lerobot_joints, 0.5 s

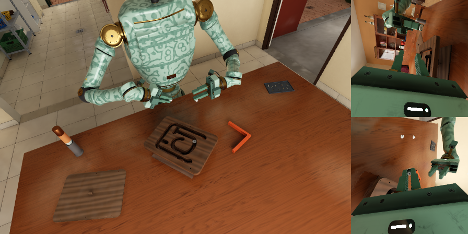R joints 30 47 -34 127 111 -80 70, 361 -90 184, -3 79 -61, -5 61 79, 9. L joints 25 30 -29 107 128 -68 39, 422 29 212, 1 -100 -8, 1 8 -100, 30. Torso joints 315. Base. Camera 1044 -242 840, -64 16 -75, 37 92 -11
{"right_j1.pos": 29.8, "right_j2.pos": 46.9, "right_j3.pos": -34.0, "right_j4.pos": 126.6, "right_j5.pos": 111.3, "right_j6.pos": -80.3, "right_j7.pos": 69.8, "right_grip.pos": 8, "left_j1.pos": 24.9, "left_j2.pos": 29.5, "left_j3.pos": -29.0, "left_j4.pos": 106.5, "left_j5.pos": 128.4, "left_j6.pos": -68.0, "left_j7.pos": 39.0, "left_grip.pos": 28, "t1.pos": 315.4, "forward.pos": 0.0, "left.pos": 0.0, "turn_left.pos": 0.0}

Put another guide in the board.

{"right_j1.pos": 22.9, "right_j2.pos": 28.0, "right_j3.pos": -27.1, "right_j4.pos": 108.4, "right_j5.pos": 125.5, "right_j6.pos": -70.7, "right_j7.pos": 42.5, "right_grip.pos": 6, "left_j1.pos": 22.8, "left_j2.pos": 28.9, "left_j3.pos": -27.4, "left_j4.pos": 105.9, "left_j5.pos": 133.2, "left_j6.pos": -69.3, "left_j7.pos": 35.9, "left_grip.pos": 28, "t1.pos": 315.7, "forward.pos": -0.1, "left.pos": -0.1, "turn_left.pos": 0.0}
